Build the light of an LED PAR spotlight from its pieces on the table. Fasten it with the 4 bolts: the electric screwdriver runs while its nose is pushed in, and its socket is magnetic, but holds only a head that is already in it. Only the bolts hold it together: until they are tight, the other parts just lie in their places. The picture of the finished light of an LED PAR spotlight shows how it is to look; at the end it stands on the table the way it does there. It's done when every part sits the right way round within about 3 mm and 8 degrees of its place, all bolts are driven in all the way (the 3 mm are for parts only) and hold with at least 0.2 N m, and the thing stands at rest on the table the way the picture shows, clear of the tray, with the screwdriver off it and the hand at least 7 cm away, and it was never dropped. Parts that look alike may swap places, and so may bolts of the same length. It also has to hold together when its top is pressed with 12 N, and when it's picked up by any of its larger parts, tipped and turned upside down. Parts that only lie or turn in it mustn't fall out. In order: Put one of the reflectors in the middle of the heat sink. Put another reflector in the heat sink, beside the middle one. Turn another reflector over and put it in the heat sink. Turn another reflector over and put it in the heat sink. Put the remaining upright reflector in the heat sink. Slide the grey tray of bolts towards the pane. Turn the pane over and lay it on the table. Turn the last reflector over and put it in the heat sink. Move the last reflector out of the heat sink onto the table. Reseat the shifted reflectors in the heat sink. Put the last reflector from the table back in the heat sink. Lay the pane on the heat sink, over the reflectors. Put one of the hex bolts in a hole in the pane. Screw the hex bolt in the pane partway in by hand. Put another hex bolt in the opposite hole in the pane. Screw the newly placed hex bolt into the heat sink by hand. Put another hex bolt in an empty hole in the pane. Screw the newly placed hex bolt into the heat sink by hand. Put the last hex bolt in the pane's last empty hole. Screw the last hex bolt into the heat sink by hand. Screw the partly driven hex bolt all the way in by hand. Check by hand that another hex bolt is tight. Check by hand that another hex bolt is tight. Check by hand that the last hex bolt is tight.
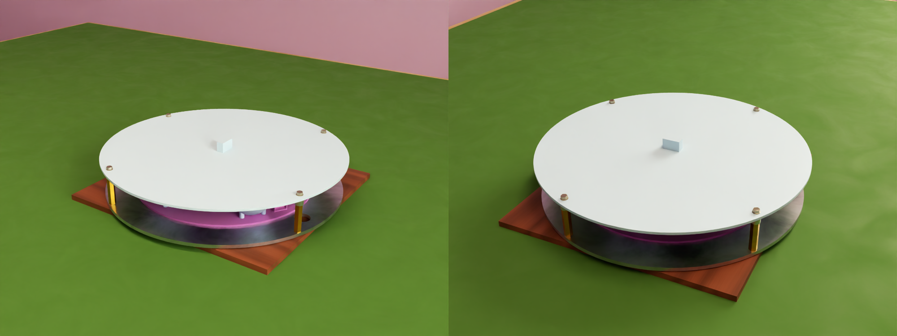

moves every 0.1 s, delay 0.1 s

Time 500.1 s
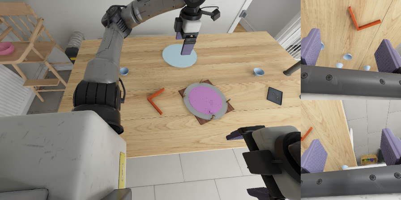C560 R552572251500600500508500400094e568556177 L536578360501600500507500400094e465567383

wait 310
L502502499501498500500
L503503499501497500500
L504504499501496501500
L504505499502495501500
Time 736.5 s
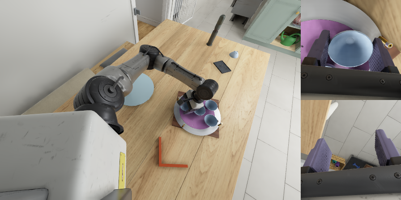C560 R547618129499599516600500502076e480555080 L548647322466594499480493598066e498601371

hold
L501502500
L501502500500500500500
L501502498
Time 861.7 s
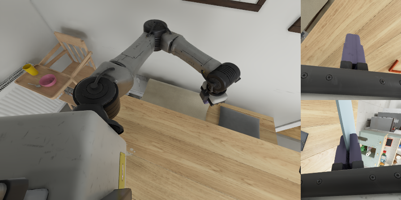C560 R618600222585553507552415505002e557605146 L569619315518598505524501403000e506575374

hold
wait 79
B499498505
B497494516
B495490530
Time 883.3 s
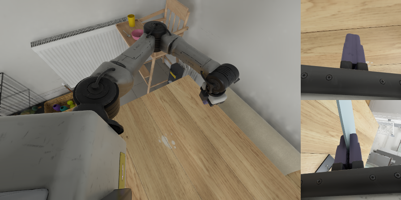C560 R607601162580557482555418487002e531601105 L569620315518598505524500403000e506576374

R492499456500507501500
R492498456500507501500
R492498456500507501500
R492497457500507501500
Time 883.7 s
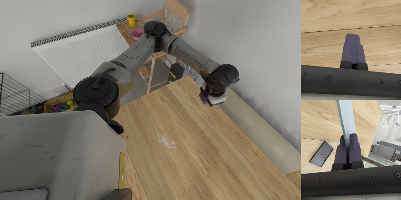C560 R604601144577558474555419482002e520595094 L569620315518598505524500403000e506576374

R492498456500507500500
R492499456500507500500
R491499455500507500500
R491499456500506501500
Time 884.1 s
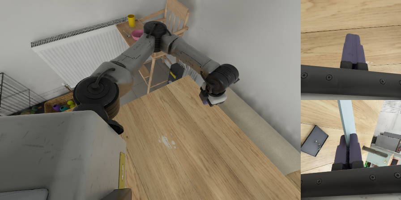C560 R600600126574559467554419476002e508587087 L569620315518598505524500403000e506576374

R491500455500506501500
R492500455500507501500
R492499454500507500500
R492500454500507500500
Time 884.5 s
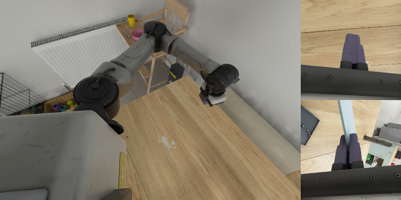C560 R597600108569561461553421470002e497577081 L569620315518598505524500403000e506576374

R492500455500507501500
R492499456500507501500
R492498456500507501500
R491499455500507501500
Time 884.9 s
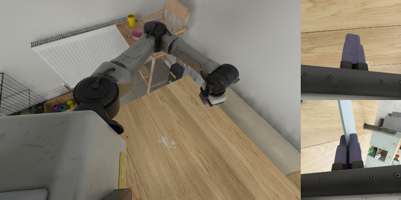C560 R593600089564562455551422465002e488567079 L569620315518598505524501403000e506576374

R491499455500507500500
R491499455500507500500
R491498455500507500500
R492499456500507501500e492493500
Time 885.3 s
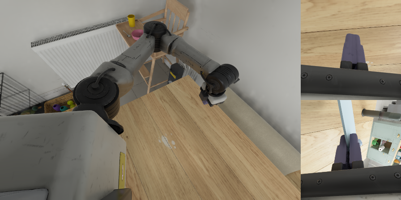C560 R589600070559563450548423459002e483560079 L569620315518598505524500403000e506576374

R492499456500506501500
R492500456500506500500
R492499455500507500500
R492499456500507501500
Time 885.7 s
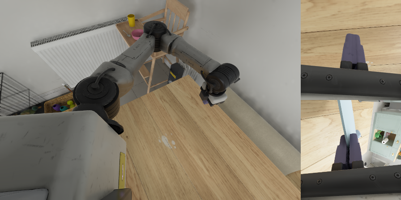C560 R586600052553564445545424454002e481558079 L569620315518598505524500403000e506576374

R492497456501507500500
R491498456500507500500
R491499456500507500500
R491500457500507501500
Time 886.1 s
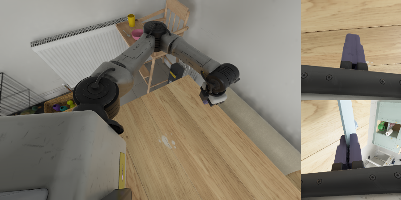C560 R582599034547566441541425449002e482559079 L569620315518598505524500403000e506576374

R491499457500507501500
R492499456500507500500
R492498456500507500500
R493499457500507500500
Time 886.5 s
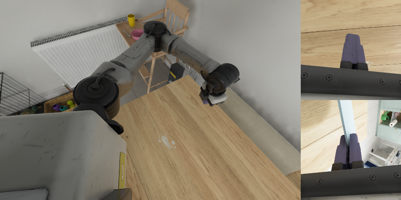C560 R579599016541567438537426444002e487565079 L569620315518598505524501403000e506576374

R494499459500506500500
R495500466500505500500
R495500474500504500500
R497500486
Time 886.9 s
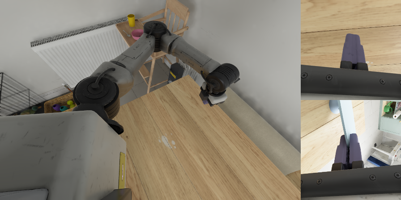C560 R576599001536568436533427440002e496574081 L569620315518598505525501403000e506576374

R500499495499501500500
hold
hold
hold
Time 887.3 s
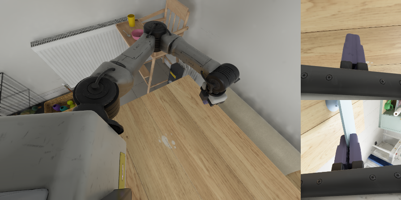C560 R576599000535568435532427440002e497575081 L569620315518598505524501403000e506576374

hold
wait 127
R501503496500500500500
R504507492501500501500
R505512491
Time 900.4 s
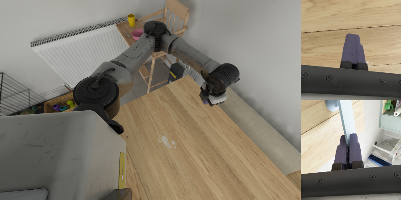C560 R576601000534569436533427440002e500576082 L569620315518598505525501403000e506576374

R505515493
R502516495
R501516497
R501514498
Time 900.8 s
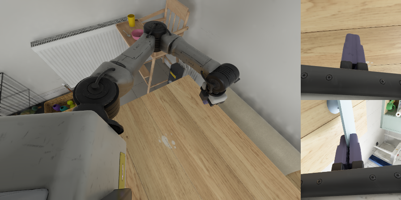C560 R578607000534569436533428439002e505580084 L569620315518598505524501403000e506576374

R500512499
R497507504500500500500e490497496
R494501511
R491496515501500501500
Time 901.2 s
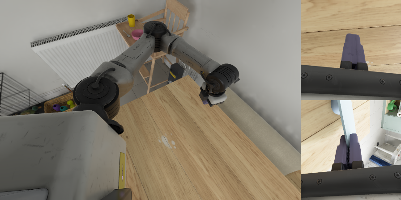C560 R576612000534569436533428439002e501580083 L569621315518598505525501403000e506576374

R490496518502499501500
R490495519502500501500
R489497520502500501500
R490499520e479474496
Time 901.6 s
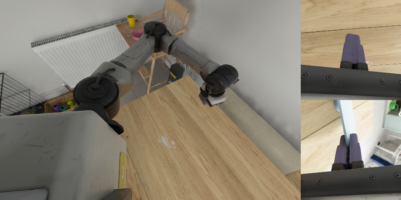C560 R572610006534571438534429438002e490570080 L569621315518598505524501403000e506576374

R489500519
R489501519
R489499519
R490500519
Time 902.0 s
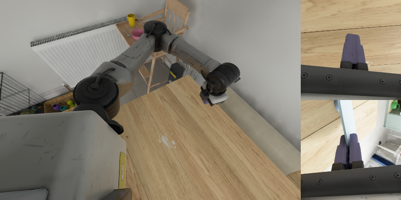C560 R568609014533571438534430438002e483557079 L569619315518598505524500403000e506576374

R490500518
R489501519e488484501
R489501519
R489500519
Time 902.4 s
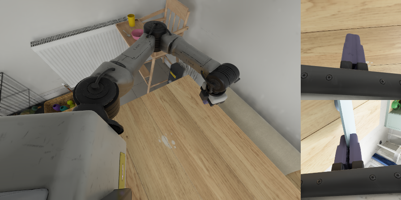C560 R564610021534571438534430438002e478550080 L569620315518598505524501403000e506576374

R489500519
R489499519
R489499519
R489500519
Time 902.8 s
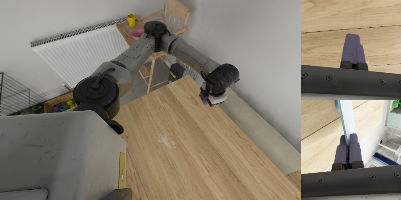C560 R559609029533571438534430438002e474544082 L569620315518598505525501403000e506576374

R490499519
R490500519
R490500519
R489501519
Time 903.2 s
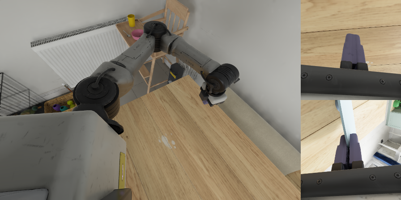C560 R555609037534571438534429438002e470539083 L569620315518598505524501403000e506576374

R489501519
R489500518
R489500519
R489499519
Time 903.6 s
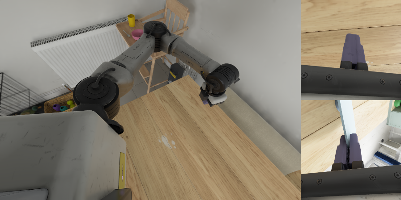C560 R551609045534571438534430438002e466535085 L569620315518598505524501403000e506576374

R489499519
R489501519
R490501518
R490501519
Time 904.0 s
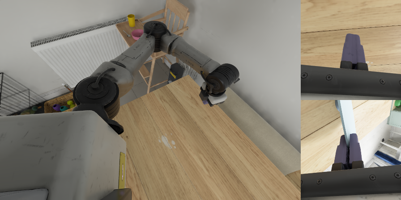C560 R546610053533572439534430437002e463532086 L569620315518598505524501403000e506576374

R490499518
R490498518
R489499519
R489501519
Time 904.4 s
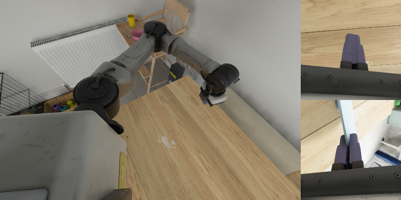C560 R542609061533571438534430437002e460530088 L569620315518598505524501403000e506576374

R489500518
R490500518
R490500517
R493497512
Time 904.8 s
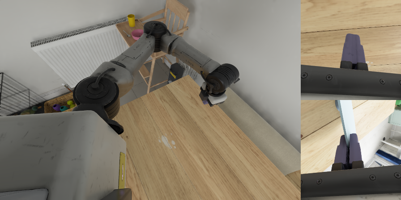C560 R538609068533571438534430438002e457528089 L569620315518598505525501403000e506576374

R498492505
R501488500
R502485497
R502485497
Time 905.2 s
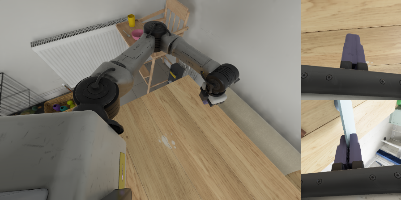C560 R537605069533572439535430437002e456525091 L569620315518598505525501403000e506576374

R502485497
R502486497
R501486497
R501491498
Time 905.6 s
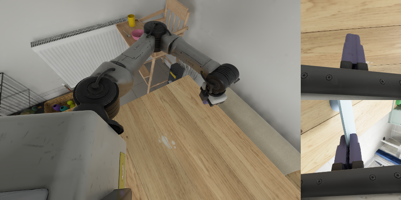C560 R538599068533572439535430437002e455522093 L569620315518598505524501403000e506576374

hold
hold
R500499500
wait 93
R500498500 L501500498500500500530
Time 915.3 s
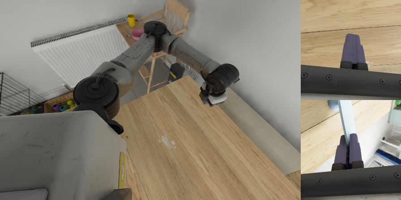C560 R538598068533572439535430437002e455522093 L569620315518598505524501403000e506576374

R501490502501501500500e497498502 L502498489498501501500
R503482506502502501500 L504495479495502502500
R506477513505503502500 L508492467492503503500
R509478521507505503500 L510491458490504504500
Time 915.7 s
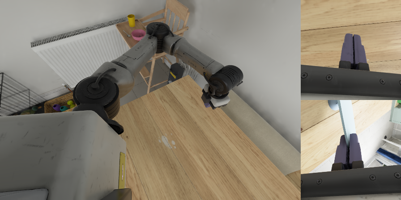C560 R539593070530575441534434433002e454519095 L570618307515599498522495403009e511577371

R511480526509507504500 L511491453488504504500
R512482529511507504500 L510491451488504504500
R511484530512507504500 L509490450488504504500
R511484529511508504500 L509489449488505504500
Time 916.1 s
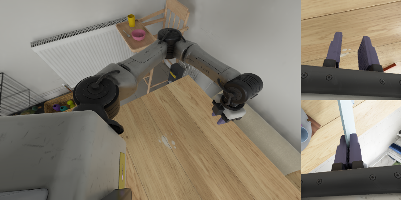C560 R544585082520585451530447421002e460516096 L574615287509598482517480403030e524579362

R511484529511508504500 L510489449487505504500e529503475
R512485530512508504500e518500498 L511489450487505505500
R512485530512508503500 L510488450488504505500
R513483530512508502500 L510488449488504504500
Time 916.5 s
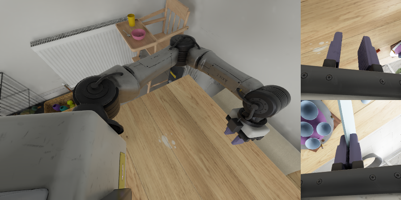C560 R548578094509593464523463410002e467515095 L579609266500593464513465407030e536579351

R512485531512508502500 L510491450488505504500
R511485531512508502500 L511490451487505504500
R512486531513508502500 L511489451487504504500
R514488531513508501500 L510489451488504504500
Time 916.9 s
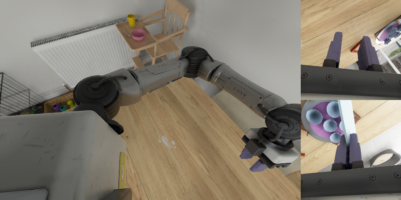C560 R553572107503598481513481403002e474515095 L583605245491585449510449414030e545583337

R514492532513508501500e519496503 L509489451488505504500
R515496533513509501500 L509489451488504504500
R515501533513509500500 L510489451488504504500
R515507533513509499500 L510490452488504504500
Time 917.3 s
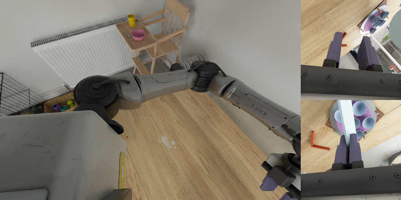C560 R559570121500600499501499400002e483514096 L587601225482575436508437423030e552587321

R514511533513508499500 L509489452487504504500
R514513533513508499500 L508490453488504504500
R515514532513508499500 L507492457490504504500
R515513532513508499500e517506500 L505495462491503503500
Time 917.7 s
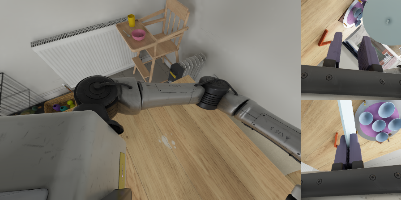C560 R565575135502598517490517402002e490516096 L590597205474562426508425434030e556590304

R514512531513508498500 L503499472494502502500
R513512531513509497500 L500502480497501501500
R513513532513509497500 L499503486498500500500
R514513532513508497500 L499504491
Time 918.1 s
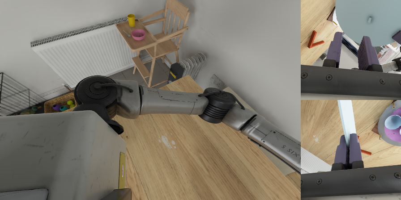C560 R571580148509594534479535409002e497519096 L590597196471557423508421439030e557591295

R514513531513508497500e516506501 L499503495
R514512530513508496500 L499501496
R512510528511507497500 L499501497
R510508523509506498500 L500501498
